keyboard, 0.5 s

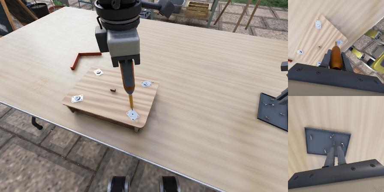R 526 397 291, 0 100 1, 21 -1 98, 10. L -39 216 231, 0 100 0, 17 0 -99, 30. Base. Head 0 52. Camera 436, 0 79 62, 100 0 0

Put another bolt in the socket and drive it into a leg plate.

L> d1 f4 x30
